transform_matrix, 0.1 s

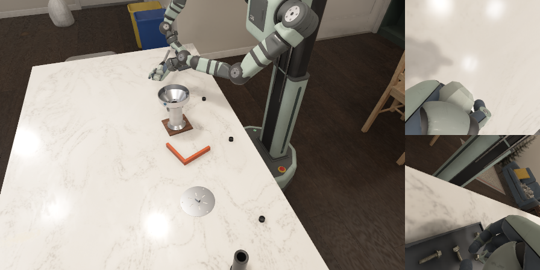R 372 -389 775, 2 6 -100, -59 81 4, 4, tips 14 28 91, 15 52 92, 6 37 63, -8 34 55. L 608 -150 877, 94 -34 8, -4 11 99, 0, tips 31 -49 89, 17 -30 66, 5 -28 63, -8 -24 59. Base. Camera 732 1052 1613, -23 -68 -70, -95 32 -1
right matrix: -0.810 -0.586 0.021 0.372 -0.584 0.809 0.064 -0.389 -0.055 0.039 -0.998 0.775; gripper: 0.004; thumb: 0.014 0.028 0.091; index: 0.015 0.052 0.092; middle: 0.006 0.037 0.063; ring: -0.008 0.034 0.055
left matrix: 0.346 -0.039 0.937 0.608 0.934 0.112 -0.340 -0.150 -0.092 0.993 0.075 0.877; gripper: 0.000; thumb: 0.031 -0.049 0.089; index: 0.017 -0.030 0.066; middle: 0.005 -0.028 0.063; ring: -0.008 -0.024 0.059
base: 0.000 0.000 0.000

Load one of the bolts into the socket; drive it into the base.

right matrix: -0.807 -0.590 0.019 0.368 -0.588 0.806 0.065 -0.390 -0.053 0.041 -0.998 0.767; gripper: 0.003; thumb: 0.015 0.028 0.091; index: 0.016 0.052 0.092
left matrix: 0.345 -0.032 0.938 0.608 0.934 0.114 -0.340 -0.150 -0.096 0.993 0.069 0.877; thumb: 0.029 -0.060 0.083; index: 0.017 -0.036 0.043; middle: 0.005 -0.036 0.040; ring: -0.008 -0.034 0.037
